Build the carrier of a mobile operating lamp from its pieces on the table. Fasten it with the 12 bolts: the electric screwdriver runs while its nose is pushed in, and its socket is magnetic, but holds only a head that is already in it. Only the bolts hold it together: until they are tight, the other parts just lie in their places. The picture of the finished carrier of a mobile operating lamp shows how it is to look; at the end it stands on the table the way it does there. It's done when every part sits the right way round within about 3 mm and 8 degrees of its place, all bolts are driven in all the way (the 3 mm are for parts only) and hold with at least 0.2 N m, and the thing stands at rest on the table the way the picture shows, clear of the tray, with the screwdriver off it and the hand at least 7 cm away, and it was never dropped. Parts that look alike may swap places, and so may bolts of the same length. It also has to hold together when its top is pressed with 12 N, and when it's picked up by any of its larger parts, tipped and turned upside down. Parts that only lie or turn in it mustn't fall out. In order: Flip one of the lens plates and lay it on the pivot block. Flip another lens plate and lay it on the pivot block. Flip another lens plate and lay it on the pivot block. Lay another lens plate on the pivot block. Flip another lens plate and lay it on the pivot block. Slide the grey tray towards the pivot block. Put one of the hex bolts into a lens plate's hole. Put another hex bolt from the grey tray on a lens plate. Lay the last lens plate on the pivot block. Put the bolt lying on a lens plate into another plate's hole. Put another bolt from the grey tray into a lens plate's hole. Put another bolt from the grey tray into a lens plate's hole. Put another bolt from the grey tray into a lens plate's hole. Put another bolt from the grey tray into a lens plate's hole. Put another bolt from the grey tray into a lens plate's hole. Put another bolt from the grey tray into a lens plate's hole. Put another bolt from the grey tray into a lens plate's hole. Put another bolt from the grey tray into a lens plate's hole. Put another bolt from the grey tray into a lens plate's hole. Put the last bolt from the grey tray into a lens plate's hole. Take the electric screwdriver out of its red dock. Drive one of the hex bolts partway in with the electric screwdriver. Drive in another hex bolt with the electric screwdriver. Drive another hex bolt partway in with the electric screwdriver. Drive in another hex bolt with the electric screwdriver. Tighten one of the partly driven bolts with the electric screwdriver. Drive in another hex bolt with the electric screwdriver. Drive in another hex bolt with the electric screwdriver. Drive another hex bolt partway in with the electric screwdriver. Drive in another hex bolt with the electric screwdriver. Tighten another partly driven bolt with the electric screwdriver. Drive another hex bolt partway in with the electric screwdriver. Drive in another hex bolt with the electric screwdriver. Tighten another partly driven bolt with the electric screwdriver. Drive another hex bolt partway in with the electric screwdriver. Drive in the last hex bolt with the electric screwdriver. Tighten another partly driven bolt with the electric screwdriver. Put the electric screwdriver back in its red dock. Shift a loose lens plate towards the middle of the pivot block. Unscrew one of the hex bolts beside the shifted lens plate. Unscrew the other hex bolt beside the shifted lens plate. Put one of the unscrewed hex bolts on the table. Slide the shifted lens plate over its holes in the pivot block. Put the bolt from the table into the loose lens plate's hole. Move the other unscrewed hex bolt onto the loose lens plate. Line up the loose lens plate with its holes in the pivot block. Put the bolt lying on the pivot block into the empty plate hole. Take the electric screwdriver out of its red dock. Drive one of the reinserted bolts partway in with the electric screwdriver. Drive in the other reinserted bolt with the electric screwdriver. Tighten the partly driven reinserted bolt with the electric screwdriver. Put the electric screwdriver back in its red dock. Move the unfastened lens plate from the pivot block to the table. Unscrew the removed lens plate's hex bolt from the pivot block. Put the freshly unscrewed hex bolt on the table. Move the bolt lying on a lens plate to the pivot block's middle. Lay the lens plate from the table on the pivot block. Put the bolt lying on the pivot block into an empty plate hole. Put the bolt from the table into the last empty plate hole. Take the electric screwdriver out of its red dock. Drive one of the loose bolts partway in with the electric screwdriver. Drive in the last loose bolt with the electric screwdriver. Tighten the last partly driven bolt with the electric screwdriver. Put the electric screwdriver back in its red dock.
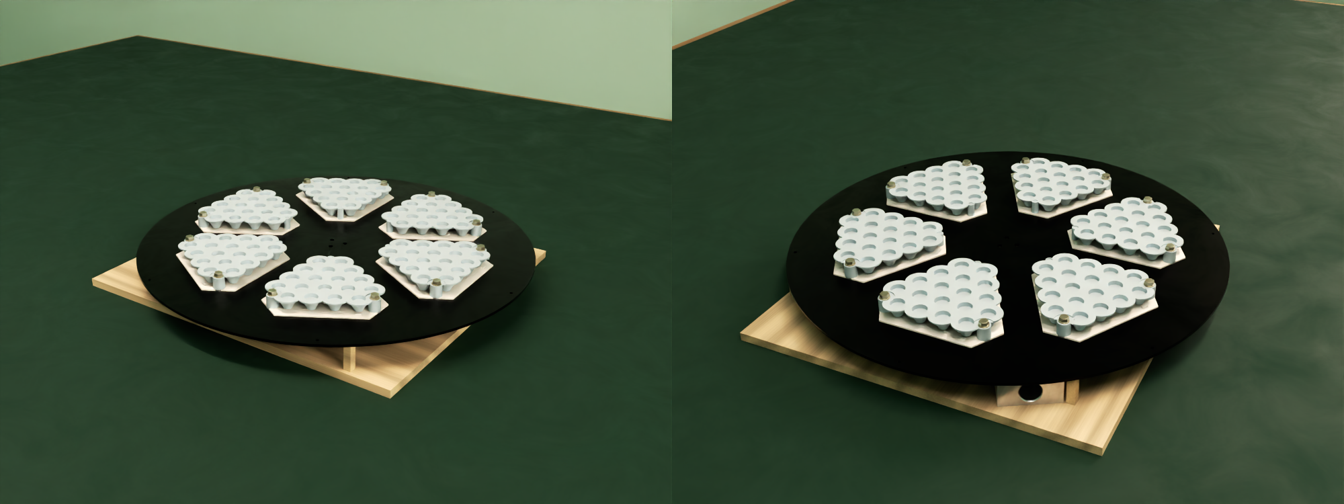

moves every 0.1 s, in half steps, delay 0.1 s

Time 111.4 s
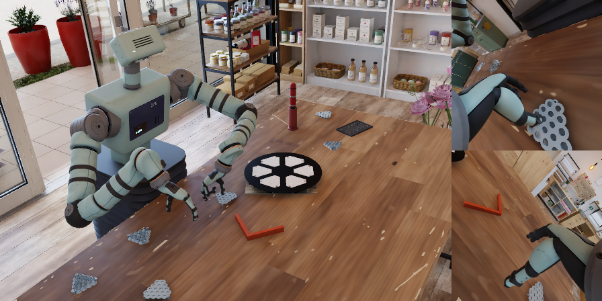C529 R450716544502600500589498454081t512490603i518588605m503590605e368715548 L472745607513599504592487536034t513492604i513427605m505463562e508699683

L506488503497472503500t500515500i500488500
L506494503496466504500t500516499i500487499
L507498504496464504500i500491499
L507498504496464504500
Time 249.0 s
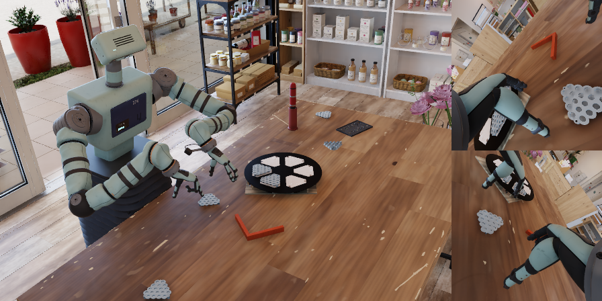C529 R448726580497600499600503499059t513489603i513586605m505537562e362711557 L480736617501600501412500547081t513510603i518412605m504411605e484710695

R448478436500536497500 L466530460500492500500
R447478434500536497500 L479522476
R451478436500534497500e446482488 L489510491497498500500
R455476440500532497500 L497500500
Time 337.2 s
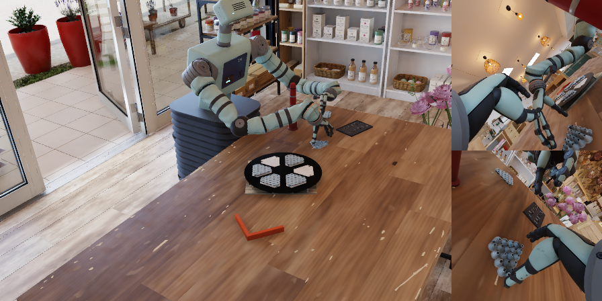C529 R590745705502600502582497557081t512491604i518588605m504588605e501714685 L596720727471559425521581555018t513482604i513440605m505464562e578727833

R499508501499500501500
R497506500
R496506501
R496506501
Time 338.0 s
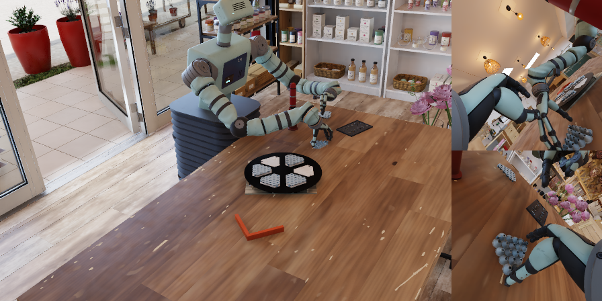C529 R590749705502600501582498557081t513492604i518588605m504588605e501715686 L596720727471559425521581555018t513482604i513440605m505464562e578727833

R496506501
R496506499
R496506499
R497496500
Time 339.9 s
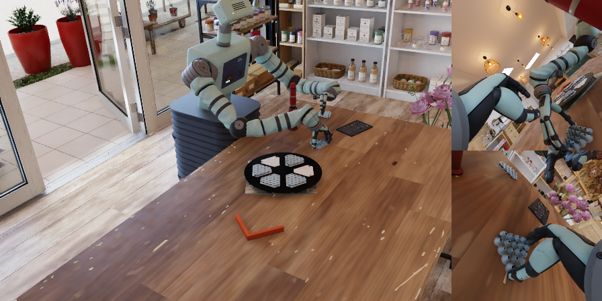C529 R589751705502600501582497557068t513500604i518580605m503580605e500716687 L596720727471559425521581555018t513482604i513440605m505464562e578727832

hold
Ri499495501
hold
Rm501500500
hold
hold
Rt500506500
Rt500505500i499496500
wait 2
R497500500m501500500
Rt500505501
R497496500
R497492500
R497488500
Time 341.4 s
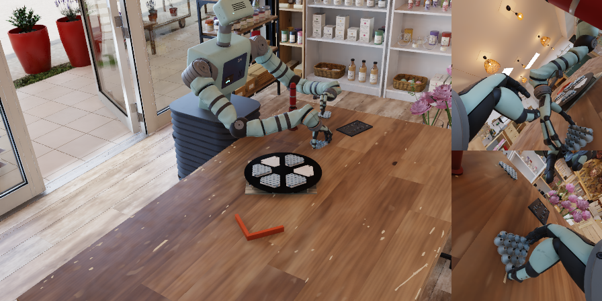C529 R589751705502600501582498557068t513500604i518580605m504581605e500716686 L596720727471559425521581555018t513482604i513440605m505464562e578727833

R496484501503500500500t501504500
R496482501504500499500
R497482500509500497500
R499482499514500494500 L496498499
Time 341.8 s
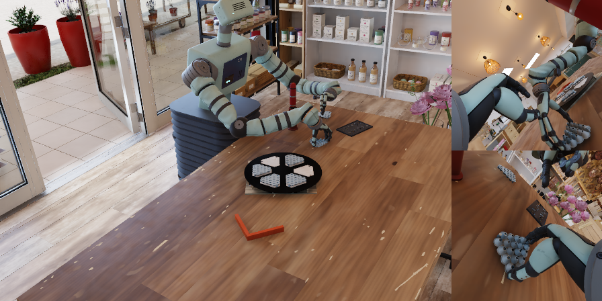C529 R589748705502600504582496557069t513499604i518580605m504581605e500715686 L596720727471559425521581555018t513482604i513440605m505464562e578727833

R497482497518500493500 L496500496
R497482497520500492500t500504501 L497500494
R496482496520502492500 L496502493
R496484496520500492500 L493504493
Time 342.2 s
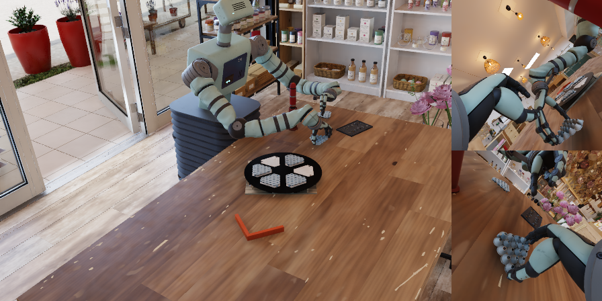C529 R589745705508598518582484555069t513499604i518580605m504581605e498717685 L596721726471559425521581555018t513482604i513440605m505464562e578728831

R496484496520500492500 L493504493
R497482497520500492500 L494504491
R496480499520500492500 L494504491
R496482499520500492500 L494504491
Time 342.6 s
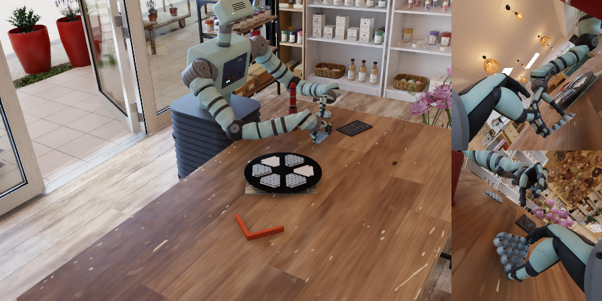C529 R589741704514594533580470552069t513499605i518580605m504581605e496718685 L595722724471559425521581555018t513482604i513440605m505464562e577729830

R497482497521500490500 L494504491
R499482499521500490500 L494504491
R497482500520500492500 L494502494
R496482499518500493500 L496500496
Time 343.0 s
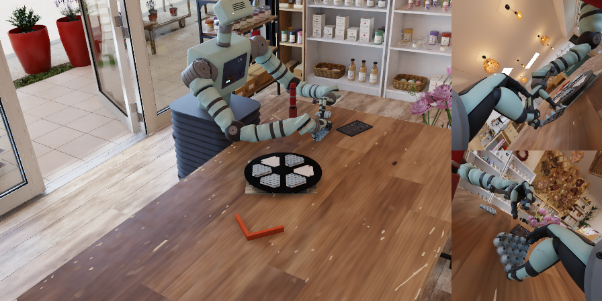C529 R589738704520586547578457546069t513499605i518580605m504581605e495720686 L595724722471559425521581555018t513482604i513440605m505464562e577729828

R496484499514500494500
R499490499510500496500
R499494501
hold
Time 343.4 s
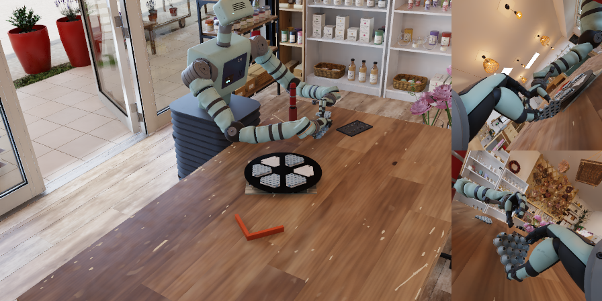C529 R589735704522580555576450541069t513499605i518580605m504581605e495721687 L594724721471559425521581555018t513482604i513440605m505464562e577729828

R497496500t499504500
hold
hold
Rt500504500
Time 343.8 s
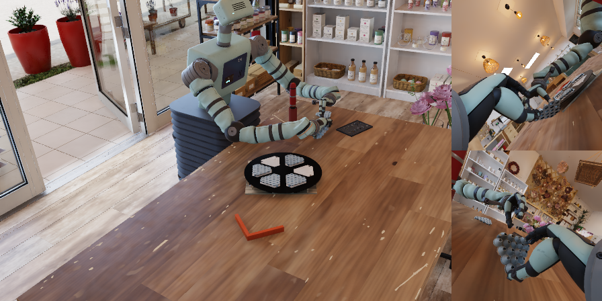C529 R589735704522580555576450541069t512499604i518580605m504581605e495721687 L594724721471559425521581555018t513482604i513440605m505464562e577729828

hold
hold
Rt501504501
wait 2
L496500499
L494504494499502499500
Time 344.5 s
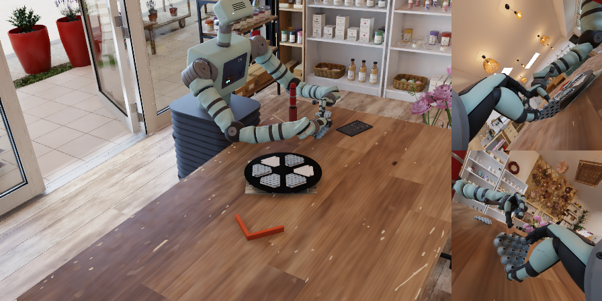C529 R589735704522580555576450541069t513499604i518580605m504581605e495721687 L594724721471559425521581555018t513482604i513440605m505464562e576729828

L493510490497502497500
L492516483497502494500
L492516480499502496500
L492512483
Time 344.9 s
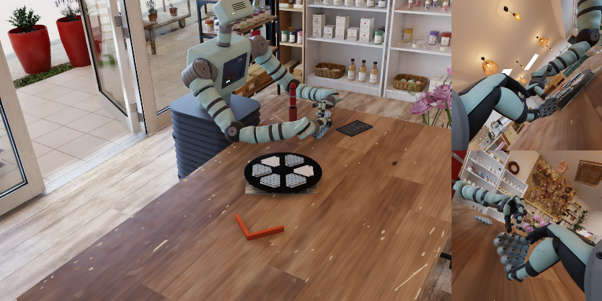C529 R589735704522580555576450541069t513499605i518580605m504581605e495721687 L593728718472558424524581553018t513482604i513440605m505464562e575731824

L492510483
L490512482
L492510486
L494506491
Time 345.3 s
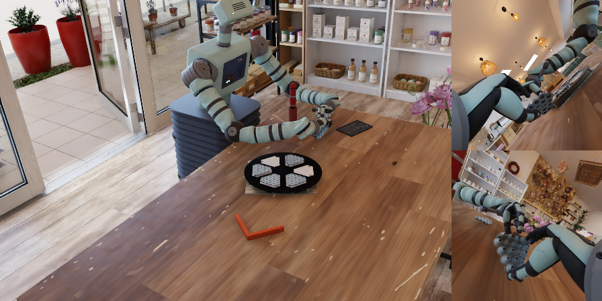C529 R589735704522580555576450541069t513499605i518580605m504581605e495721687 L592731714471558424525581553018t513482604i513440605m505464562e574732820

L496502496
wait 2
Lt500496500i499502500
Lt500494500i499504500
Li500504500
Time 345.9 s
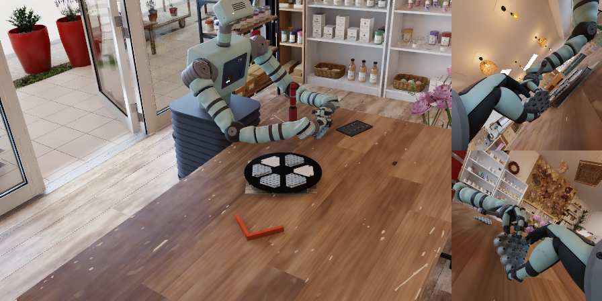C529 R589735704522580555576450541069t513499605i518580605m504581605e495721687 L591732713471559424525581553016t513481604i513440605m505464562e573732819

Lt500495500i500505500
Lt500496500i500505500
hold
Lt500496500i500505500
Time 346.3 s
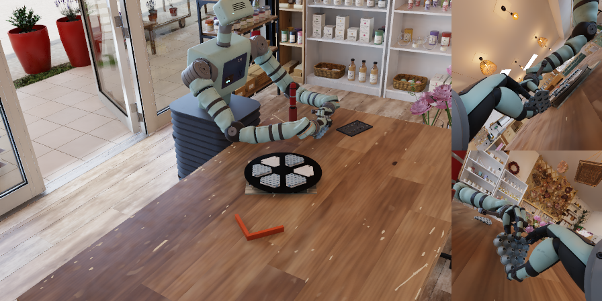C529 R589735704522580555576450541069t513499605i518580605m504581605e495721687 L591732713471559424525581553008t513475604i513446605m505464562e573732820

Rt501504500 Lt500496500i501505500
Lt500496500i501505500
Lt500496500i501505500
Lt500496500i500505500
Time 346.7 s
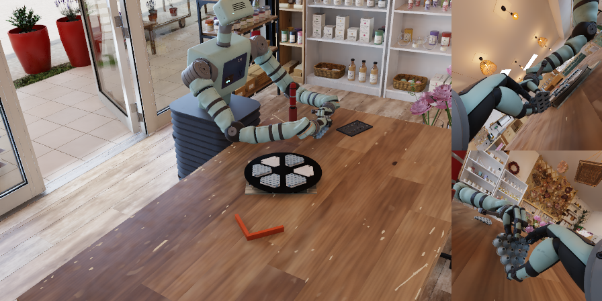C529 R589735704522580555576450541068t513499604i518580605m504581605e495721687 L591732713471559424525581553001t513471604i514451605m505464562e573732820

Lt500496500i500505500
Lt500499500i500502500
Lt500496499i501505498m500500499
Lt500496498m500500497
